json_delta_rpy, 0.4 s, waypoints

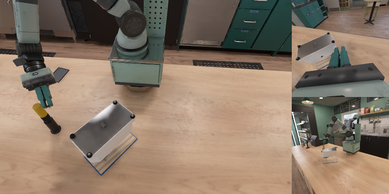R 393 -277 263, 78 47 -42, 51 -86 -1, 8. Camera 726 97 756, -62 -5 -78, -8 100 1

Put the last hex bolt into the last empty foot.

{"arm": {"position": {"x": 65.1, "y": 72.4, "z": 3.5}, "rotation": {"roll": 5.4, "pitch": -9.1, "yaw": 8.5}, "grip": 0.00}}
